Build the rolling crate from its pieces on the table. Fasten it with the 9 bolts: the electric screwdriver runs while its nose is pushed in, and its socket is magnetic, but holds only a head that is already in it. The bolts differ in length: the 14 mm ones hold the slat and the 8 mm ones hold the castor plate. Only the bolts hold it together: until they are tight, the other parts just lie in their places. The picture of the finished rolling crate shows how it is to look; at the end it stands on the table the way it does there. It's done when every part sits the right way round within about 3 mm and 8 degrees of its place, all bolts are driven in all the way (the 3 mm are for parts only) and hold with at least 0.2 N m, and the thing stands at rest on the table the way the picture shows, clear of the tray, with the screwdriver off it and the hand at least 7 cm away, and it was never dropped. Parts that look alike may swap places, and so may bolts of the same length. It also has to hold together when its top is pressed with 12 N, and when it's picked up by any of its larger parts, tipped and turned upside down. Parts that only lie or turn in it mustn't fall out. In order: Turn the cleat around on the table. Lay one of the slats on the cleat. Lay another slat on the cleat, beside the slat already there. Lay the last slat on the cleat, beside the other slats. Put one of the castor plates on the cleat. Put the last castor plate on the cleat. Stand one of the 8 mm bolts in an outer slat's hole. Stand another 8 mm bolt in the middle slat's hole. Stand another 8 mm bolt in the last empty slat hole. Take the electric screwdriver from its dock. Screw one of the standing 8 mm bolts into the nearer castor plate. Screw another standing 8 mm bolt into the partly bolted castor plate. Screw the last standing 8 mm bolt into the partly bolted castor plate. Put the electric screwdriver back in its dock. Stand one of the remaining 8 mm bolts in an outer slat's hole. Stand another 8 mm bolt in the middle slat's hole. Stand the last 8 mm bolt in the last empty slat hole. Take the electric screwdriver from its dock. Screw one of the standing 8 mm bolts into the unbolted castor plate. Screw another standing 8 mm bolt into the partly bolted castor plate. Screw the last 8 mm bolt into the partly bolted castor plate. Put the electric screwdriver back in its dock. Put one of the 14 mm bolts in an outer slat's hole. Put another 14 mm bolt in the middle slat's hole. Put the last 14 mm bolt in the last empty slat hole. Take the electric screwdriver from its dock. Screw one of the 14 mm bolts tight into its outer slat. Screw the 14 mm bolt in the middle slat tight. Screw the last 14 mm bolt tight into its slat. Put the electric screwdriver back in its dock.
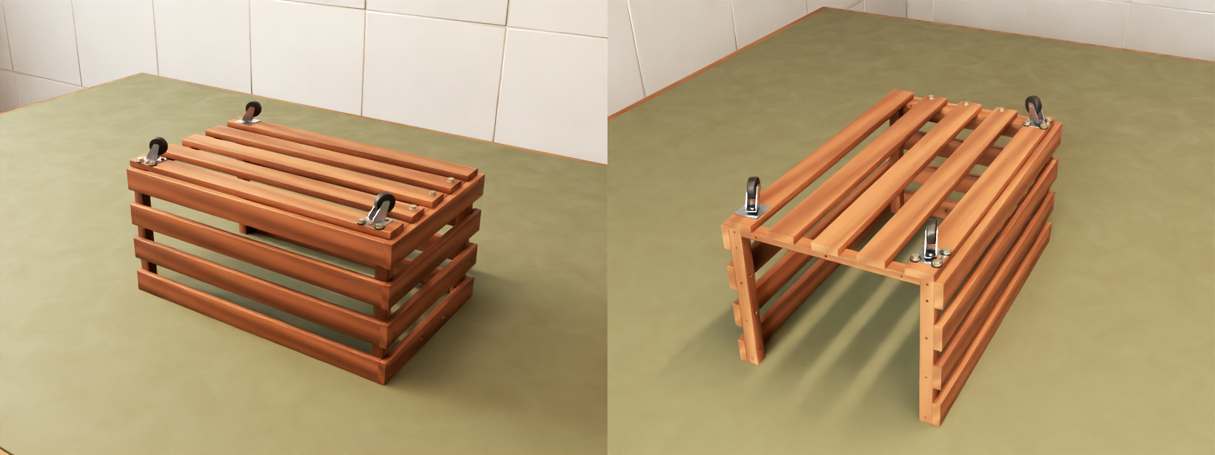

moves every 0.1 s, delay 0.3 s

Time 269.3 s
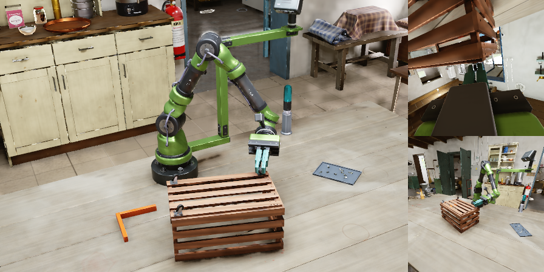C527 R534704580479531407598500478019e499624640

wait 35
R501498501
R501494503
R502489505
R502485506
R502481507
R501480507501502499500
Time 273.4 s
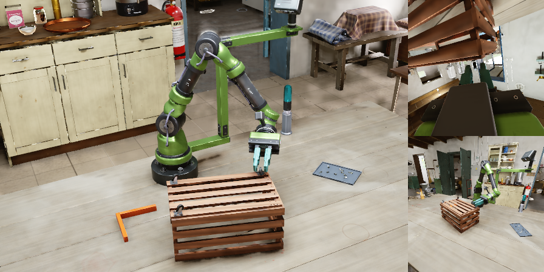C527 R534701581479531407598500478020e497623641

R498482506503508499500
R497486504505514498500
R495491503508522496500
R494496502510528495500
R494499501510531493500
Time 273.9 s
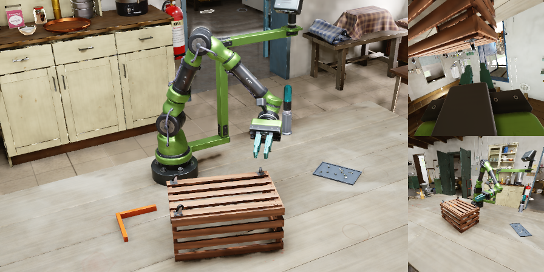C527 R534692584470535412594499467020e492621643

R494501501510533492500
R496502502509534490500
R497502503508534489500
R498501503506533488500
R499501503504533488500
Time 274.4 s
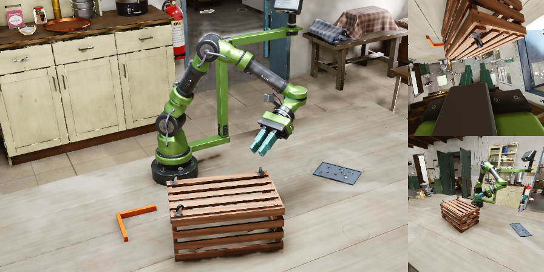C527 R531691585434556450560499420020e501626636

R499502503503533487500
R499502502502533487504
R501501501500534487500
R502501500498534487500
R503501500496533487500
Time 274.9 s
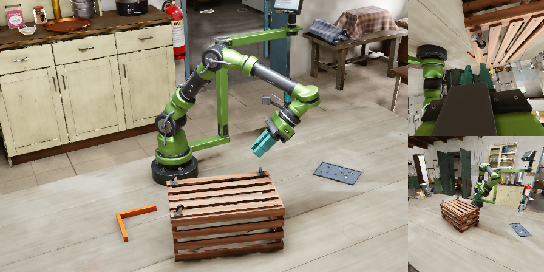C527 R530692587434575499501499400020e504630628

R504501500494533487504
R504501499493534488497
R503501497492534489500
R503501496491533491500
R503501495489533492500
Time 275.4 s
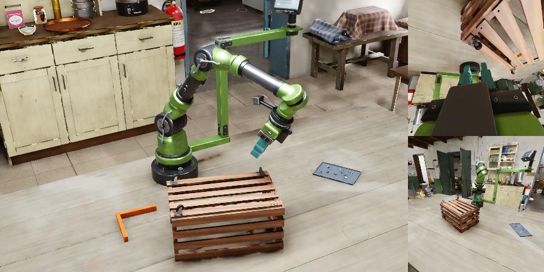C527 R532692587463589526441499420024e497627624

R503502494488534493500
R503502494488534494500
R502502494487534496500
R501502494487533498500
R500503494488530500500
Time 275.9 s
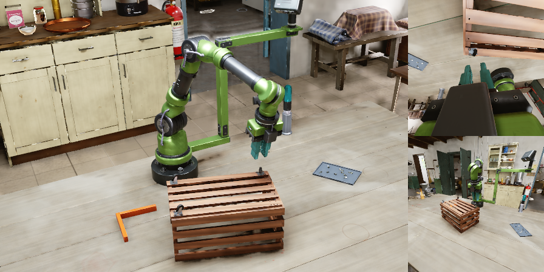C527 R533693584493598520404499470021e488621630

R500503495490524500500
R500503496493517500500
R499503498496510500500
hold
hold
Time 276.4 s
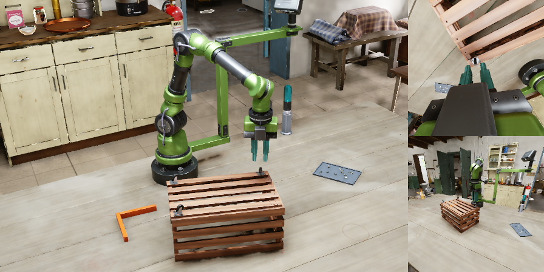C527 R534695581500600502402500519021e483618636

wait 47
R500501500
R501504500
R501508499500501501500
R501514499
R501517499
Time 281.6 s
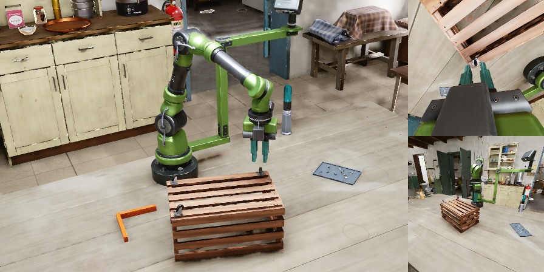C527 R534696581500600500403500522021e483618636

R501517499
R501514499e508502499
R501510499
R500505499
R500502499
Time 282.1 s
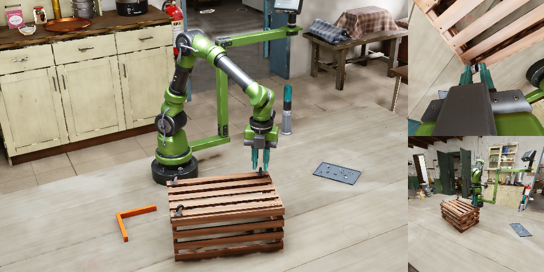C527 R534704581499600500403499523021e486620635

hold
R500500500
R500499500500500500479
hold
R500500500
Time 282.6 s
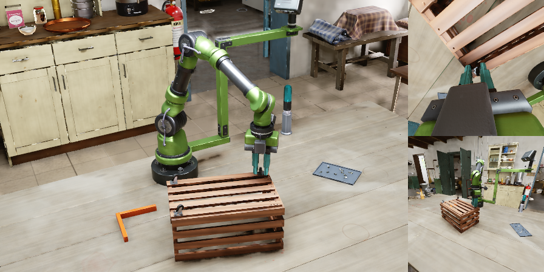C527 R534706580499600500403499523021e487620635

hold
hold
hold
hold
hold
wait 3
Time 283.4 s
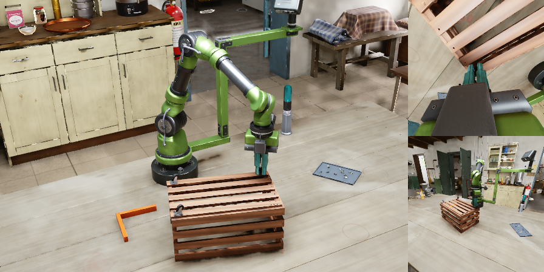C527 R534706580499600500403499523008e487620635

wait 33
R499498500
R499496500
R499494500
R499492500
R500491500500499500500
R501492500500496500500
R501493497500489500500
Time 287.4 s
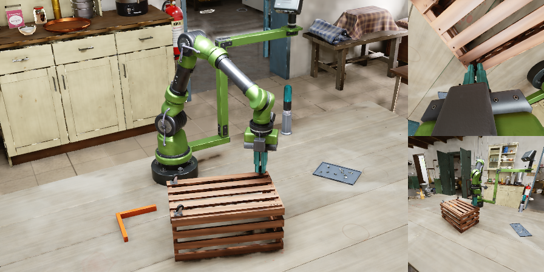C527 R534703580499600500403499523008e486619635

R501494493500482500500
R502497490500474500500
R503499488500467500500
R503500487500464500500
R504499486500463500500
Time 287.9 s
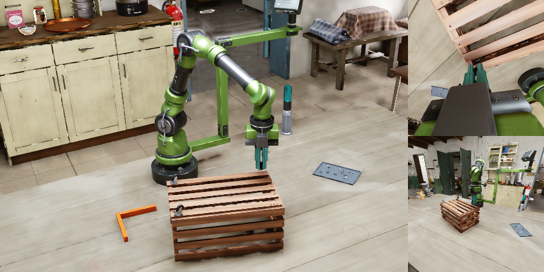C527 R535700578499600500400499497008e486620634

R504499485500463500500
R503499485500463500500
R503500485500462500500
R504499485500462500500
R504499485500463500500
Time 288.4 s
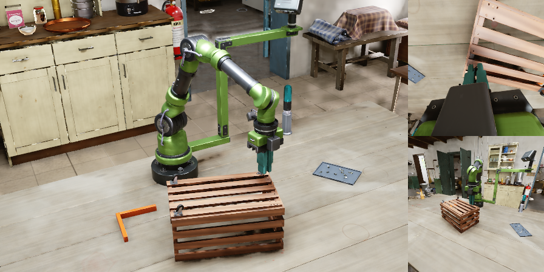C527 R537699570499600500425500434008e489622628

R504499485499463500500
R504499486499462500500
R503500485500462500500
R503500485500462500500
R502501485500463500500
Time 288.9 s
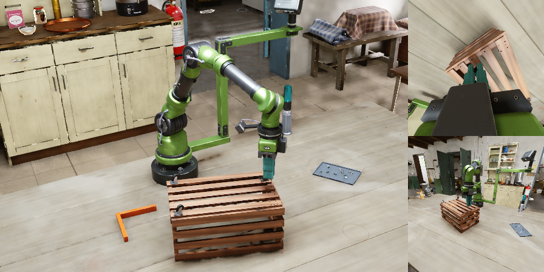C527 R539699562499600500486500401008e490625621

R502500486500463500500
R502500486500462500500
R503500486500462499500
R503500486499464499500
R502500488499468500500
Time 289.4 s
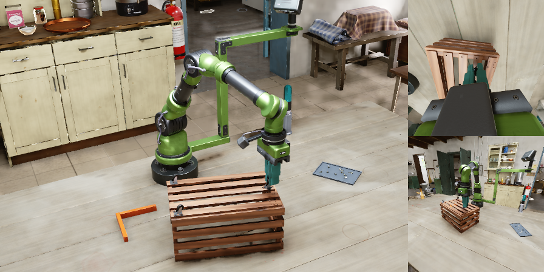C527 R540699554499600500554501416008e491630613

R501499489500473500500
R501499492500481500500
R501500495500488500500
hold
hold
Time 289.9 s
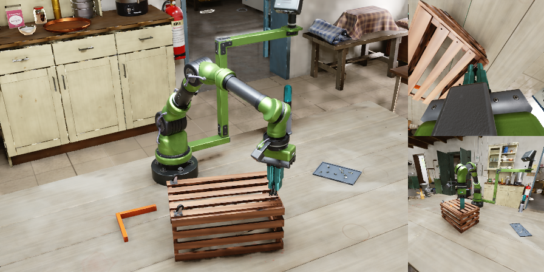C527 R541699548500600500590500456008e491633608

hold
R500500500500500500500
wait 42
R500503500
R500506500
R500511499500500501500
R500514499501500502500
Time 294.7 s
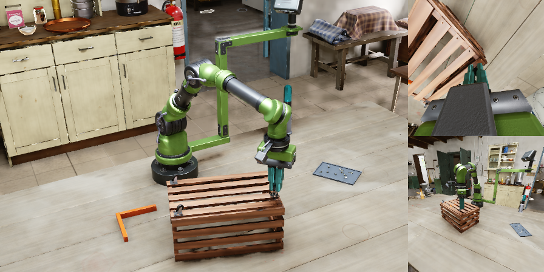C527 R541699547500600500592500461008e492634607

R500512500
R500508500
R500505500
R500504500
hold
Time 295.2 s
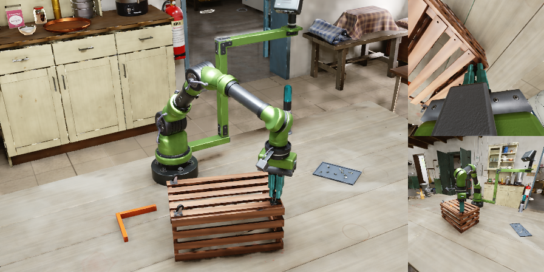C527 R541705547498600501592502461008e493636605

R500504501
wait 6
R499503501
R499502501
R499499501
R499496501
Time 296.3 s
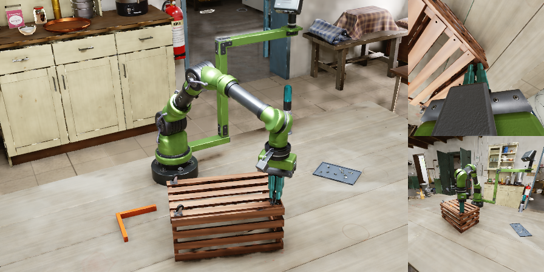C527 R541705547499600500592502461008e492635606

R500493501
R500494501
R500496500
hold
hold
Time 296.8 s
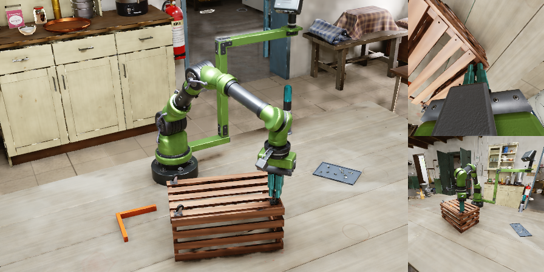C527 R541703548498600501592502461008e492635606

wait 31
R500502500
R501504500500499500500
R501506500
R501506500
R500505500
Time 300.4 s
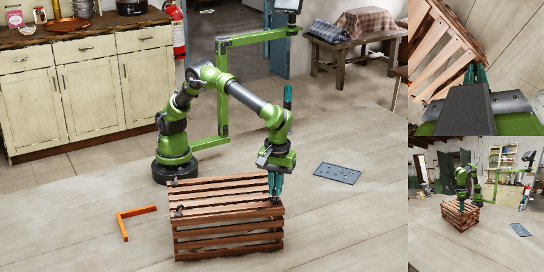C527 R541703548498600501592502461008e492635606

R499504500
R500503500
R500503500
hold
hold
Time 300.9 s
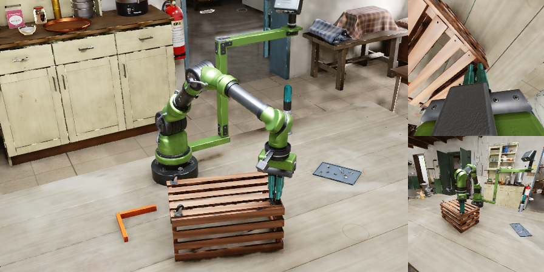C527 R541706548498600501592502461008e492635606

R500503500500500501500
hold
hold
hold
hold
R500503500500500500514
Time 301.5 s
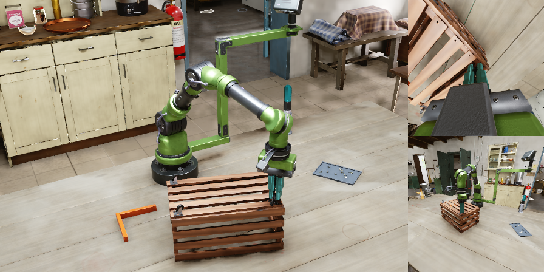C527 R541706548498600501592502461008e493635606

hold
hold
hold
hold
hold
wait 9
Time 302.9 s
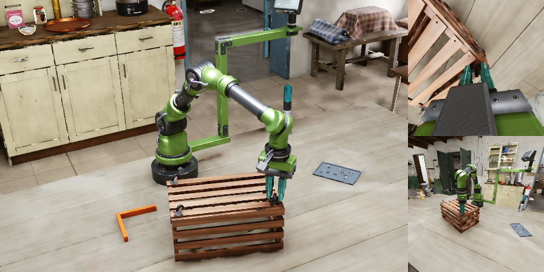C527 R541706548498600501592502461022e493635606

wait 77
R500498500
R500495500
R500490500
R501487500
R501485501
R502484503501502500500
R506486508501506500500
R511490514501510499500
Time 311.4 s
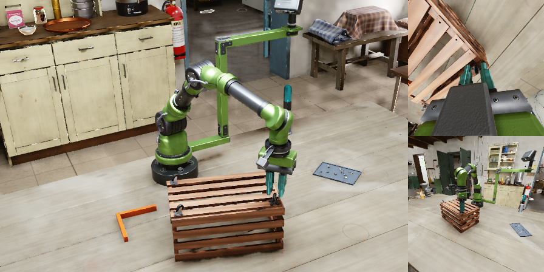C527 R541702548498600500592502461022e492635606

R517497522502515499500e507494513
R521504528502520498503
R525510532502522498500
R525514533502523498500
R526515533502523497500
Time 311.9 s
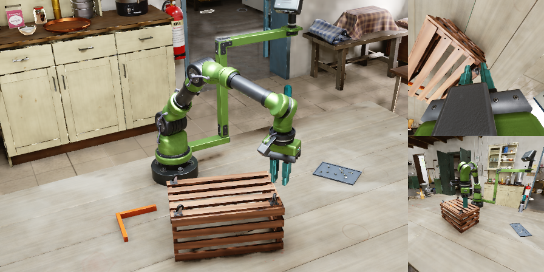C527 R547697556499600503583502445022e495633612

R525516532502523497494
R524515532502523497500
R523514532502523497493
R524515532502524497500
R525517531501524497500
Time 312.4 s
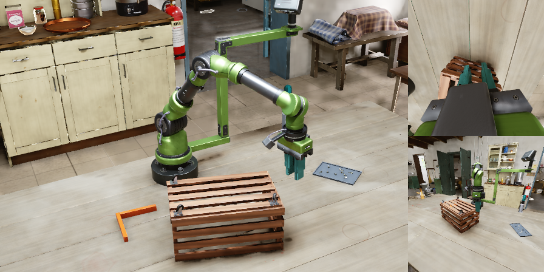C527 R561705573506600505553501415024e498630619

R527518530500523497500
R528518530500523496497
R527517530500523496500
R525515531500524497500
R525514532500524497500
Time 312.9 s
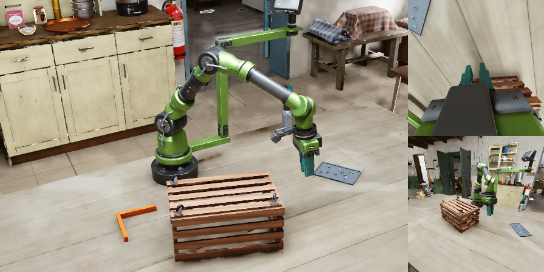C527 R574714591513599502512501401015e504630626

R524513532499523497500
R524512531499523497500
R525512531499524496503e515508519
R524513531498524497500e515511514
R523514531498523497500e516513512
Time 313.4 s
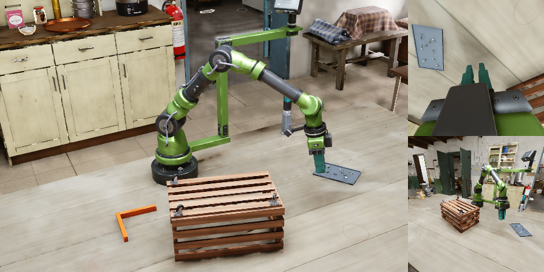C527 R588722608518598494469500405015e512633637

R523516532498523497500e518516512
R523516532498523497495e520519512
R521514528498521498500e519521512
R517512523498518498500e517520510
R512509517499513498500
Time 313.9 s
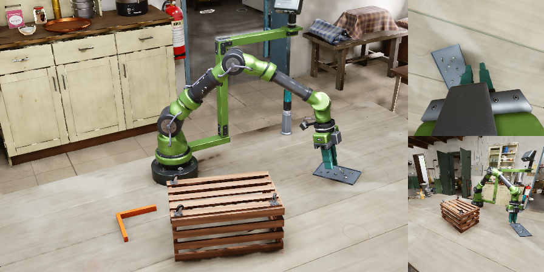C527 R601730625518597482431499427018e522641644

R508506511499508499500
Re504506501
R501501501
hold
hold
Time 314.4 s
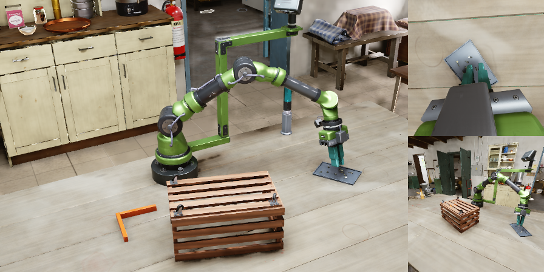C527 R608735635515596475415499447013e528649648

hold
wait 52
R501503500
R501508500500499500500
R501515500500498500500e503506492
R500520500500497500500
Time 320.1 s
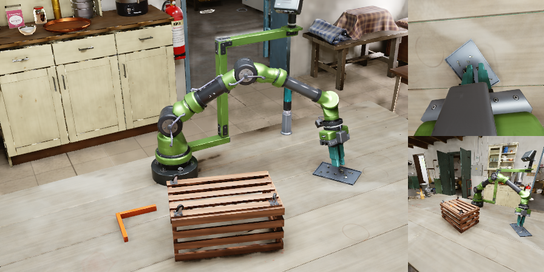C527 R608735635515596475415499447013e528649648

R500518500e504508490
R500514500
R501510499
R501506500e502504495
R501503500
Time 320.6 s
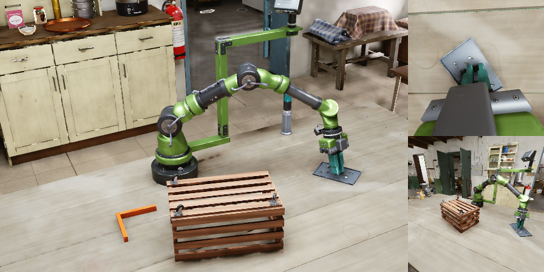C527 R608744635516596475417499444013e530653644

hold
hold
R500503500500499500496
hold
hold
R499503500500500500505
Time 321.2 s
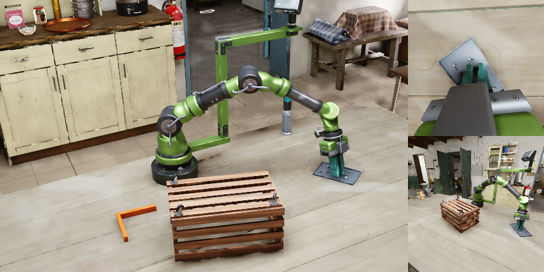C527 R609745635516596475417500444013e531654643

hold
R498503499500501501515
R499503499500501501492
hold
hold
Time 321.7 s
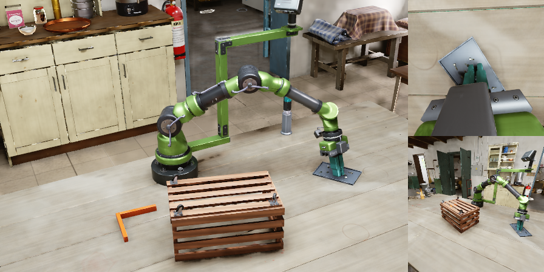C527 R609745635517596475417500444008e531654643

hold
hold
hold
hold
hold
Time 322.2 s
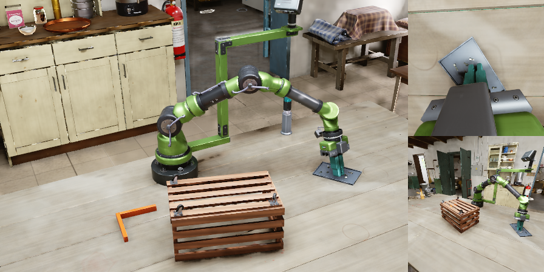C527 R609745635516596476417500444006e531654643

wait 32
R498502499
R498500499
R499498499e499500495
R500494499
R500490499
R499487498500502500500e496495495
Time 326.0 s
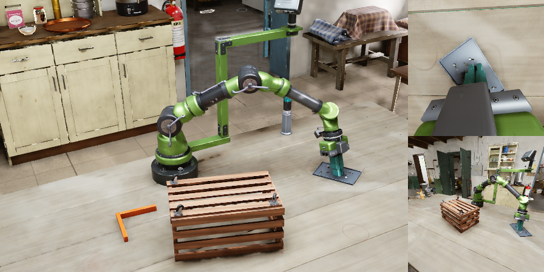C527 R609745635516596475417500444006e530654642

R494487493500507500500
R489485485500515500500e493491492
R482484478500523500500
R475484471500531500500
R471483467500536500500
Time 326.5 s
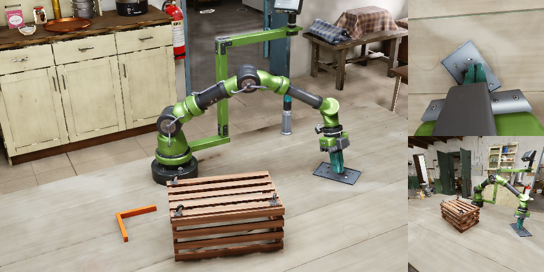C527 R607739632514596474413500451006e528651639

R470482464500537500500
R471481464500538501500
R471482466500538501500
R471482467499537501500
R469482468496537503500
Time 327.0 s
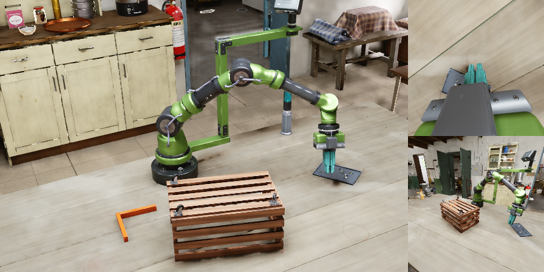C527 R593729615497596471401500510006e523644636

R468482469493534506500
R470481468489530511500
R470480467486524516500
R470479467484516521500
R469477466483509524500
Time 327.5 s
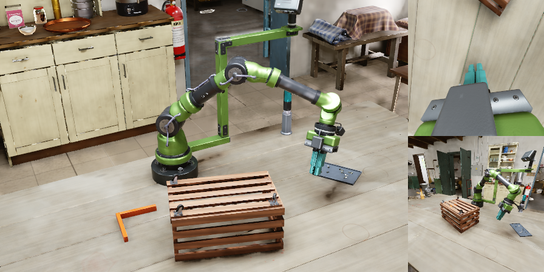C527 R576719597472592473429499571006e522644633

R468475465483504525500
R469475464484500526500
R470476462485499526500
R470478462484500526500
R468480465484500526500
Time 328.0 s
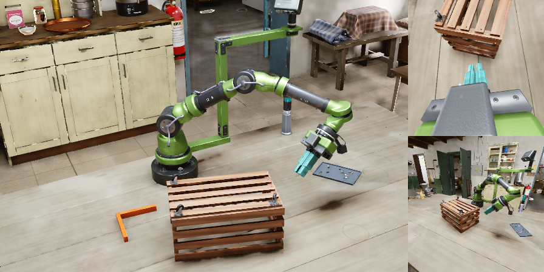C527 R560707579434563459448501585006e530655635

R472486470486499524500
R479494474489499519500
R486503481492500514500
R491509489495500508500e503512492
R496510494498499504500
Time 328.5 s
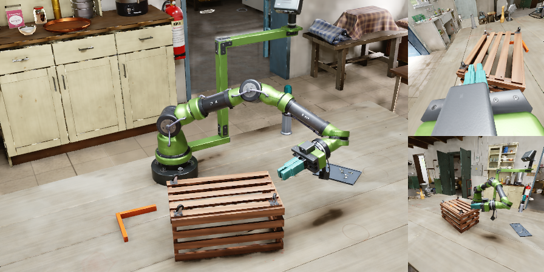C527 R544697560416514447447501585006e534664634

R499508497
R500505499500500500500
hold
hold
hold
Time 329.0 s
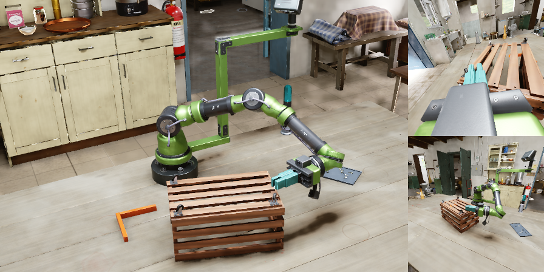C527 R541701555416501447447500584006e535669631

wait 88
R501501500499500499500
R501501500498500499500
R500500500496500498500
R499499500494500496500
R499499501493500495500
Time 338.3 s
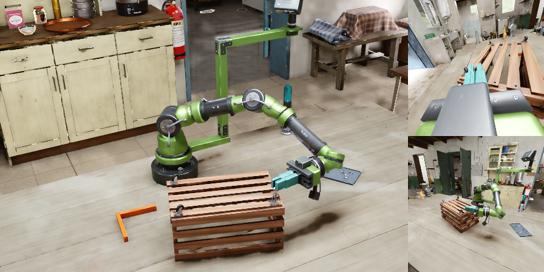C527 R541701555415502447447502585006e535669631

R500500501492500495500
R500500501493500496500
R499500500495500497500
hold
R500500500
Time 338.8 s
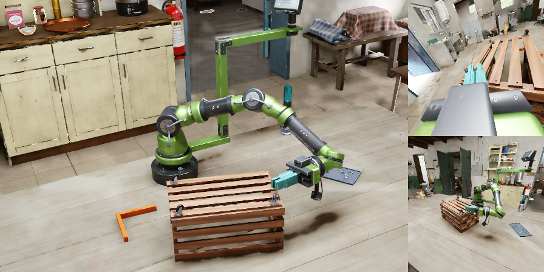C527 R541701556416502447447516584006e535668632

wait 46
R500501500
R500502500
R499504500
R499506500
R500506501
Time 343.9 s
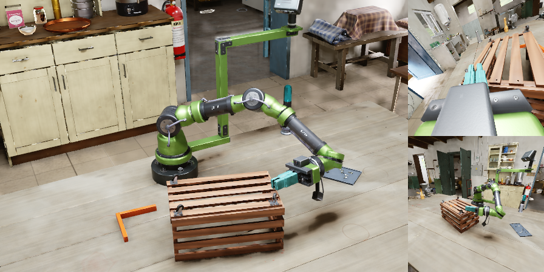C527 R541701556416502446448520583006e535668632

R500504501
R500503500
R501503500
R501502500
R500501499
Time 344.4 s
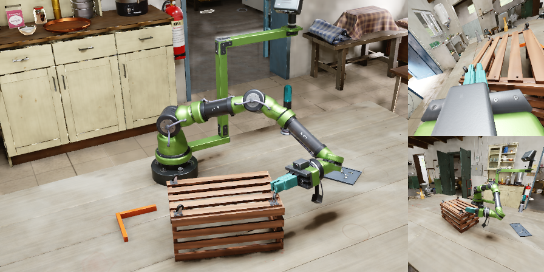C527 R541704556416502446448520583006e535669631

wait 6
R500500500500500500515
R500500500500500500506
hold
hold
hold
hold
